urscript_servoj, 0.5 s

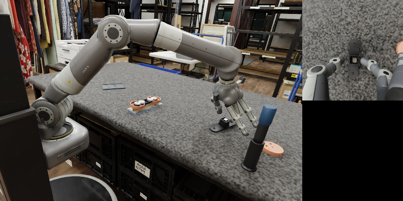R joints 54 34 1 71 0 69 35, 555 -529 71, 40 -6 -91, -39 -91 -11, 47, tips 0 -36 176, 30 124 157, 0 34 178, -30 125 157. Torso joints 464. Base. Camera -236 -680 427, 75 53 -40, 60 -80 7
servoj([0.9394, 0.5966, 0.0178, 1.2353, -0.0078, 1.2094, 0.6087])
rq_move(176)
set_thumb([0.000, -0.036, 0.176])
set_index([0.030, 0.124, 0.157])
set_middle([0.000, 0.034, 0.178])
set_ring([-0.030, 0.125, 0.157])
set_torso([0.464])
set_base([0.000, 0.000, 0.0000])

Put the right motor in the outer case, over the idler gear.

servoj([0.9393, 0.5969, 0.0186, 1.2438, -0.0007, 1.1921, 0.6115])
rq_move(174)
set_thumb([0.000, -0.037, 0.176])
set_middle([0.000, 0.035, 0.178])
set_ring([-0.030, 0.124, 0.157])
